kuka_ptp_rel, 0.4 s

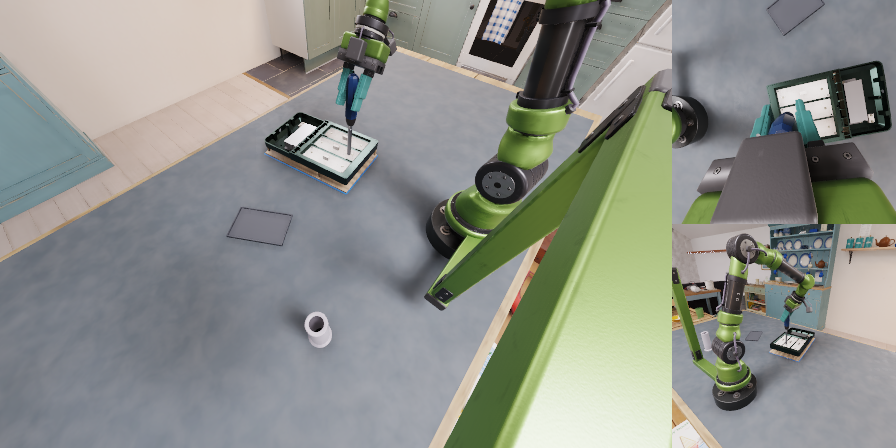R joints 8 12 -6 103 3 92 -147, 367 23 220, -4 49 -87, 99 11 1, 33. Camera 27 448 533, 36 -41 -84, -75 -67 0

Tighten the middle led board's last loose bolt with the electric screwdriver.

PTP_REL {A1 0.76, A2 -1.25, A3 -0.27, A4 -0.37, A5 -1.50, A6 2.44, A7 -1.03}
GRIP(0.2)
